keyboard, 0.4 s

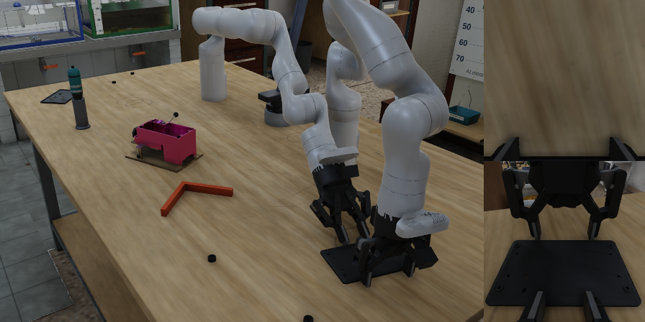R 226 563 783, 26 57 -78, -95 0 -31, 39. L 266 572 662, 0 100 0, -95 0 -31, 82. Camera 586, 0 46 89, 100 0 0

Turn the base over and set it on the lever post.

R> x1 L> a2 r4 w7 x1
